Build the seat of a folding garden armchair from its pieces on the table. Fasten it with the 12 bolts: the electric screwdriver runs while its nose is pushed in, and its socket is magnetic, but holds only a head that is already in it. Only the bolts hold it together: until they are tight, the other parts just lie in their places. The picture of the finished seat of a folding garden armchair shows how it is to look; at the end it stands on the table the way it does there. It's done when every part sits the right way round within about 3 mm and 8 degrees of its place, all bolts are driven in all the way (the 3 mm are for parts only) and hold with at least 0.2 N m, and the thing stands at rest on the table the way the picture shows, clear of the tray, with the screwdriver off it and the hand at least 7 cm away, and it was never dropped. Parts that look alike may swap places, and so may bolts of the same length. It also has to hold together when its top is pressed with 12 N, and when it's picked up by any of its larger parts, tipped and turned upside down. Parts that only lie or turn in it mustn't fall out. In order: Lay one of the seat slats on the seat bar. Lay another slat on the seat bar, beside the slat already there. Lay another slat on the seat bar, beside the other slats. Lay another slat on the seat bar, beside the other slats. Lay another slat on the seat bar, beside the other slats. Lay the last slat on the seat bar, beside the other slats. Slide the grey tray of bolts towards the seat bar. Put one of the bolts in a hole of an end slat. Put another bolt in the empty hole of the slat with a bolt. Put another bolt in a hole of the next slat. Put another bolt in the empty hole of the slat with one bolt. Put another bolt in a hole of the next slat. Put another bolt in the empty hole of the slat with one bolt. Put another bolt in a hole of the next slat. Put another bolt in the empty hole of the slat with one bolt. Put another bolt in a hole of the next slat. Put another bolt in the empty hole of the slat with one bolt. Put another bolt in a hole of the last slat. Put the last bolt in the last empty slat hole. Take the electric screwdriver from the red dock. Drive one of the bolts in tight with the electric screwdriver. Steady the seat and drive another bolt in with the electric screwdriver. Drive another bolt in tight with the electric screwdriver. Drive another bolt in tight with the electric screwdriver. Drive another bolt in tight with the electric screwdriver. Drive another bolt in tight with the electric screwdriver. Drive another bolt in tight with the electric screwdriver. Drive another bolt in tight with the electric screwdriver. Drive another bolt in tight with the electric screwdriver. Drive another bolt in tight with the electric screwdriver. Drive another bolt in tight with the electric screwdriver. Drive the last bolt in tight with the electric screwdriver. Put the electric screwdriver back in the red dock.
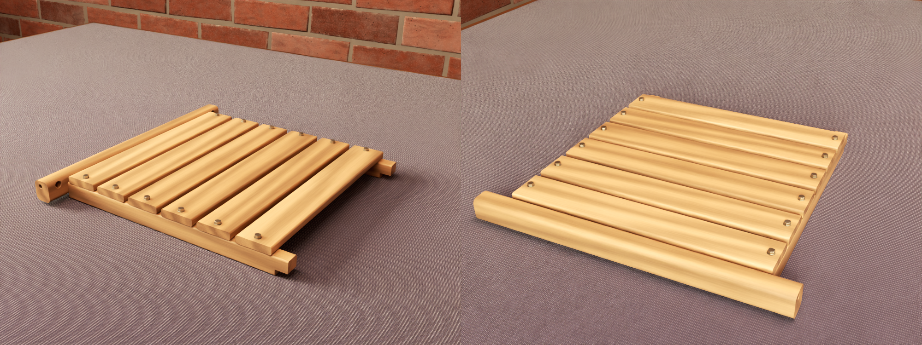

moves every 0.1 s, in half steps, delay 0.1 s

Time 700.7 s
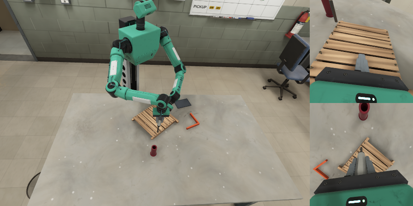C546 R526734431499600499400499495027e443693470 L530770477439556444432500573000e584734599

hold
hold
hold
hold
hold
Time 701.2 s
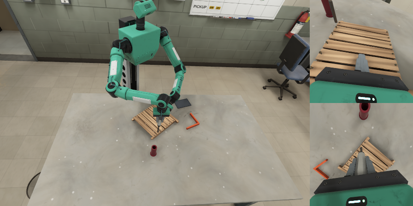C546 R526734431499600500400499495027e443694470 L530770477439556444432500573000e584734599

hold
hold
hold
hold
hold
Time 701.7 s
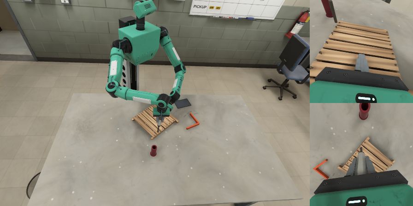C546 R526734431499600500400499495027e443694470 L530770477439556444432500573000e584734599

hold
hold
hold
hold
R502498505
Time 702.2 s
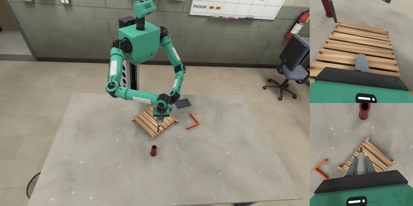C546 R526734431499600500400499495027e443694470 L530770477439556444432500573000e584734599

R504498509
R510500512
R512504513
R508504511
R504504506
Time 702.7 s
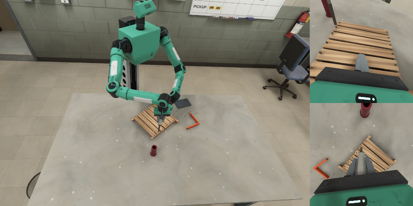C546 R528735434499600500400499495027e444694470 L530770477439556444432500573000e584734599

hold
R499498502
hold
hold
hold
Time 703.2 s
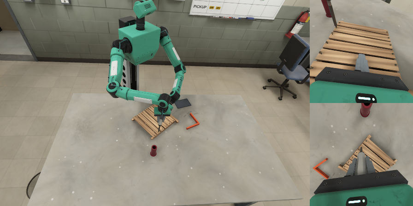C546 R528735434499600500400499495027e444695470 L530770477439556444432500573000e584734599

R501498503
R501502503
R500504500
R500504500
R501504503
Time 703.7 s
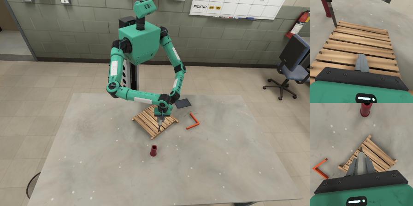C546 R528737433499600500400499495027e444695470 L530770477439556444432500573000e584734599

R501504503
R501504503
R501506503
hold
hold
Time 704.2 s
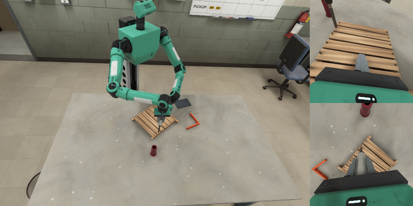C546 R528737434499600499400499495027e444695470 L530770477439556444432500573000e584734599

R502506501
hold
hold
hold
hold
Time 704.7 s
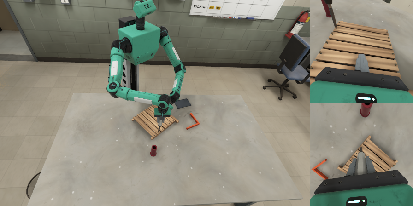C546 R529738433499600499400499495027e445695470 L530770477439556444432500573000e584734598

R501506503
hold
hold
R501506503
hold
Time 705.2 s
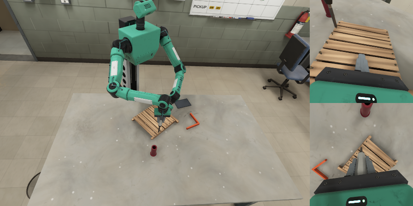C546 R529738433499600499400499495027e445695470 L530770477439556444432500573000e584734598

hold
hold
R501506503
hold
hold
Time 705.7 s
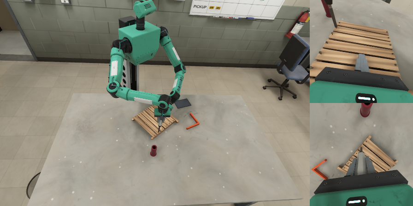C546 R529738433499600499400499495027e445695470 L530770477439556444432500573000e584734598

hold
hold
hold
hold
R501508503
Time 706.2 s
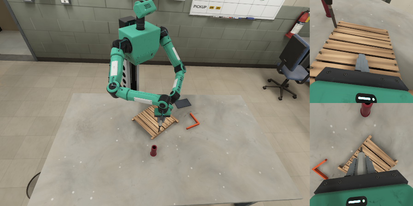C546 R529738433499600499400499495027e445695470 L530770477439556444432500573000e584734598

hold
R499506502
hold
hold
hold
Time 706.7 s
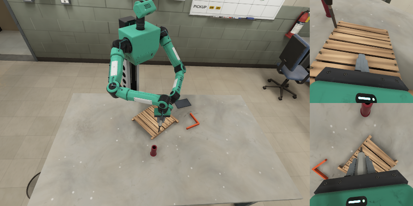C546 R529738433499600499400499495027e445695470 L530770477439556444432500573000e584734598

R502506501
hold
hold
R499506502
hold
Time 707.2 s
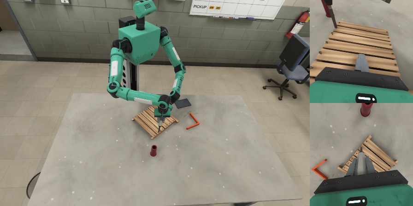C546 R529738433499600499400499495027e445695470 L530770477439556444432500573000e584734598

hold
hold
hold
hold
hold
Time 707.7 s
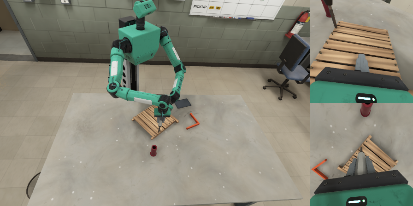C546 R529738433499600499400499495027e445696470 L530770477439556444432500573000e584734598

R501506503
hold
hold
hold
R499506502
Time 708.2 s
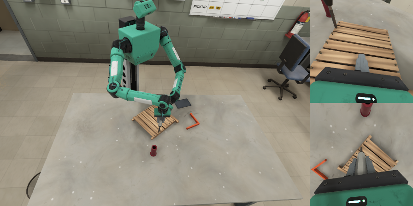C546 R529739433499600499400499495027e445696470 L530770477439556444432500573000e584734598

hold
hold
R502506501
hold
hold
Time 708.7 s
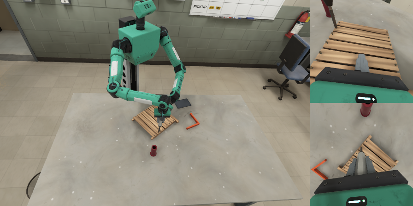C546 R529739433499600500400499495027e445696470 L530770477439556444432500573000e584734598

hold
hold
hold
Re498482495
hold
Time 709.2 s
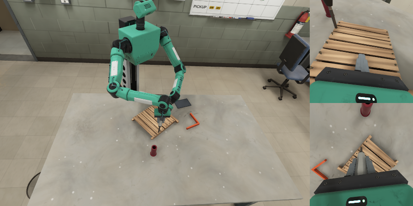C546 R529739433499600499400499495027e445694470 L530770477439556444432500573000e584734598

R499506502
R501508503500500500500
R501508503
R501508503
R499510502
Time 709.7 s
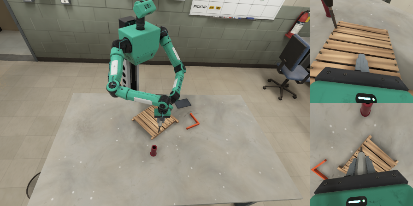C546 R529739433499600499400499495027e444693470 L530770477439556444432500573000e584734598

hold
hold
R501508503
R501510503
hold
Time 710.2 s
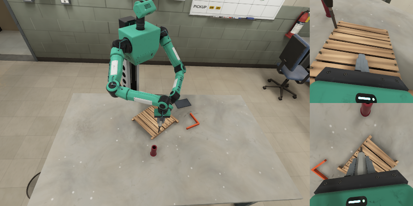C546 R529740433499600499400499495027e444693470 L530770477439556444432500573000e584734598

hold
hold
R499510502
hold
hold
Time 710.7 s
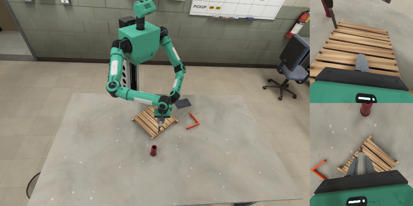C546 R529740433499600500400499494027e444693470 L530770477439556444432500573000e584734598

R501510503
hold
hold
hold
hold
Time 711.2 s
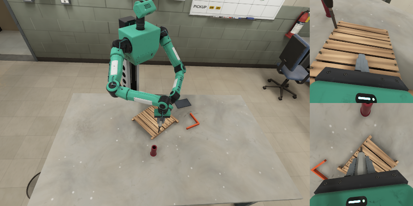C546 R529740433499600499400499495027e444693470 L530770477439556444432500573000e584734598

hold
hold
hold
hold
hold
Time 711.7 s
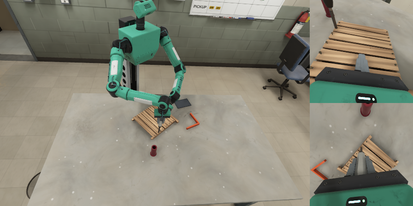C546 R529740433499600499400499495027e444693470 L530770477439556444432500573000e584734598

hold
hold
hold
hold
hold
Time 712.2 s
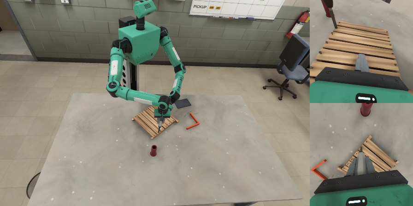C546 R529740433499600499400499495027e444693470 L530770477439556444432500573000e584734598

hold
hold
hold
hold
Re496472494
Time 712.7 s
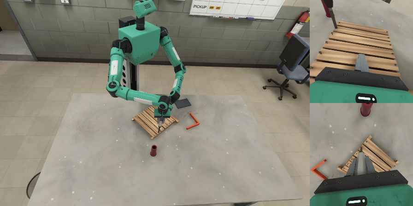C546 R529740433499600499400499495027e444693470 L530770477439556444432500573000e584734598

hold
R501508503
R501504503
R501496503
R500488504
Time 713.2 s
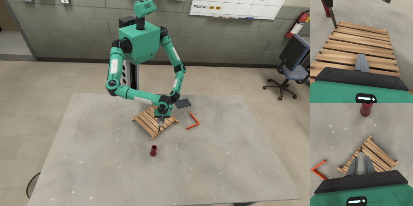C546 R529739433499600499400499495027e444689469 L530770477439556444432500573000e584734598

R502480505
R504472509
R515470519
R525480526
R528488528
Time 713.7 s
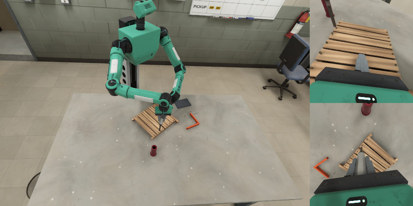C546 R532734437499600500400499495027e445687468 L530770477439556444432500573000e584734599

R522492523501500498500
R512496513
hold
R501498503
hold
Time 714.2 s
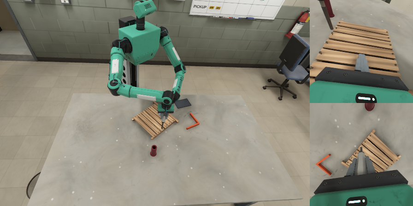C546 R535734439500600500400500495027e447687468 L530770477439556444432500573000e584734599

hold
hold
hold
hold
hold
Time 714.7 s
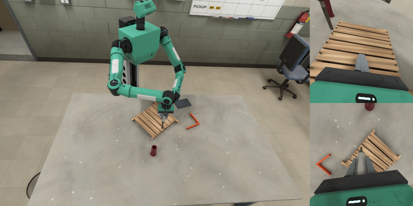C546 R535734439500600500400500495027e447687468 L530770477439556444432500573000e584734599

hold
hold
hold
hold
hold
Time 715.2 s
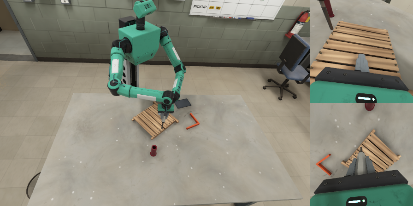C546 R535734439500600500400500495027e447687468 L530770477439556444432500573000e584734599

hold
hold
R503500504
R507504504499500502500
R509508505
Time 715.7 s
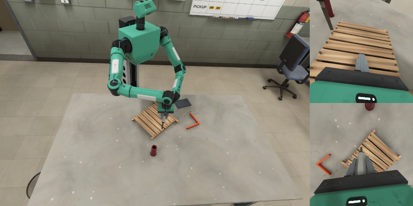C546 R535734440499600500400499495027e448688469 L530770477439556444432500573000e584734599

R508506506
hold
R501500503498500499500
hold
hold
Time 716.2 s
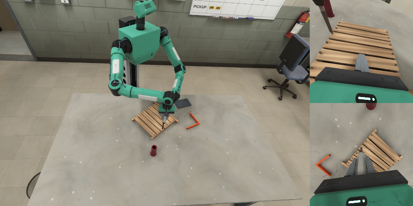C546 R536736440499600499400499495027e448688469 L530770477439556444432500573000e584734599

R501496503
R501498503
R502502505
R502504505
R501504503
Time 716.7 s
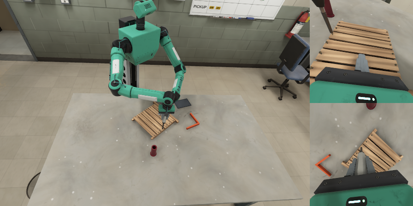C546 R536737441499600499400499495027e448689469 L530770477439556444432500573000e584734599

R499504502
R499506502
hold
R500506500
R501506503
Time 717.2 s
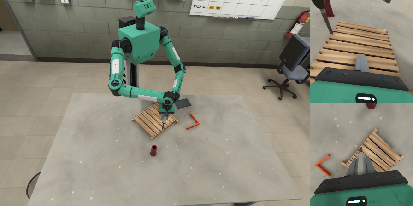C546 R536737441499600499400499495027e448689469 L530770477439556444432500573000e584734599

hold
R500506504
R501506503
hold
R501506503
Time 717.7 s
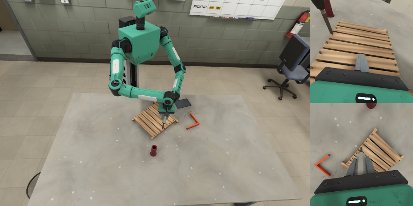C546 R537737441499600499400499495027e449689469 L530770477439556444432500573000e584734598

hold
hold
R500506500
hold
hold
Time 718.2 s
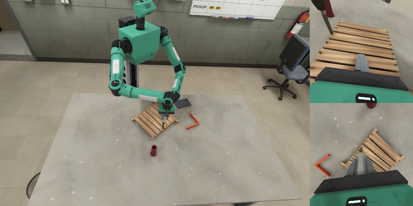C546 R537738441499600499400499495027e449689469 L530770477439556444432500573000e584734598

hold
hold
R499506502
hold
hold
